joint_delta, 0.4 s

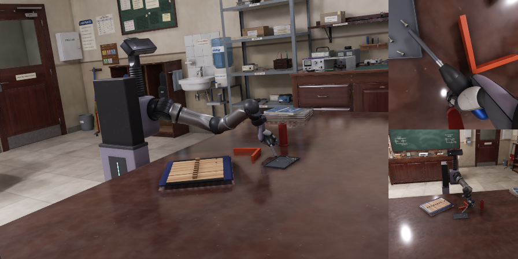R joints 48 50 -95 74 -24 111 -46, 173 -724 47, 57 -65 -50, -16 51 -85, 0, tips 13 41 102, 17 48 103, 3 36 103, -10 44 101. Torso joints 599. Base. Camera -1496 -1586 526, 76 61 -20, 60 -79 -11

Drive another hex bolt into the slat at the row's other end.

R522513507505510496517500t501507497i500492497m500499500 B500500500
